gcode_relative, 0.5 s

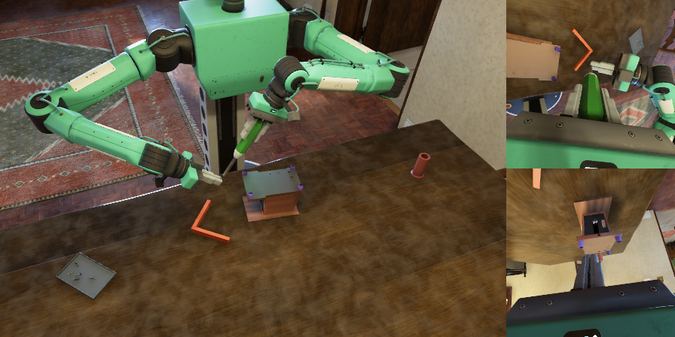R 484 -207 199, 7 78 -62, -100 9 0, 2. L 493 -106 354, -4 -49 -87, -8 -87 50, 29. Camera 1303 -425 1096, -65 27 -71, 36 93 2

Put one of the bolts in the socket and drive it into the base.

T1 G91 G1 X0.1 Y0.0 Z0.9 A0.0 B0.0 C0.0 S0.2
T2 G91 G1 X-1.0 Y-7.4 Z-9.0 A0.0 B0.0 C0.0 S1.1
